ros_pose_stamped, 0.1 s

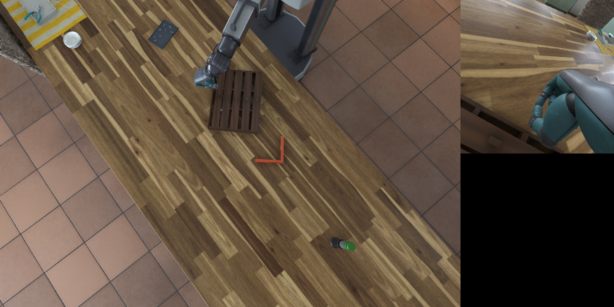R 660 212 76, -7 16 -98, 68 -71 -17, 0, tips 18 42 103, 20 53 102, 7 33 76, -8 30 69, -17 30 62. Base. Camera 926 781 1434, -11 -17 -98, -79 61 -2
pose: {position: {x: 0.6602, y: 0.2122, z: 0.0759}, orientation: {x: -0.925, y: -0.369, z: 0.006, w: 0.087}}
gripper: {position: 0.0000}
thumb: {thumb_x: 0.0182, thumb_y: 0.0422, thumb_z: 0.1027}
index: {index_x: 0.0197, index_y: 0.0532, index_z: 0.1023}
middle: {middle_x: 0.0068, middle_y: 0.0327, middle_z: 0.0764}
ring: {ring_x: -0.0080, ring_y: 0.0298, ring_z: 0.0691}
little: {little_x: -0.0174, little_y: 0.0305, little_z: 0.0619}
base: {forward: 0.0000, left: 0.0000, turn_left: 0.000}

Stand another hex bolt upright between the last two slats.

pose: {position: {x: 0.6633, y: 0.2621, z: 0.0757}, orientation: {x: -0.920, y: -0.381, z: 0.013, w: 0.088}}
thumb: {thumb_x: 0.0185, thumb_y: 0.0440, thumb_z: 0.1018}
index: {index_x: 0.0198, index_y: 0.0517, index_z: 0.1009}
middle: {middle_x: 0.0067, middle_y: 0.0328, middle_z: 0.0767}
ring: {ring_x: -0.0083, ring_y: 0.0302, ring_z: 0.0681}
little: {little_x: -0.0166, little_y: 0.0306, little_z: 0.0628}
